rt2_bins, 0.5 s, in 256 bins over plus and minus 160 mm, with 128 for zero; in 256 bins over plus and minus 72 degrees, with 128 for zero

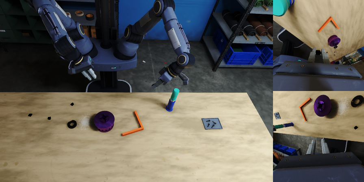R 456 -48 260, -1 43 -90, 0 -90 -43, 20. L 497 297 238, -1 -53 -85, 79 -52 32, 18. Base. Camera 1146 89 987, -63 10 -77, 6 99 8

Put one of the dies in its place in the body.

0 154 200 84 153 128 128 209 137 49 88 118 158 164 223 128 128 128
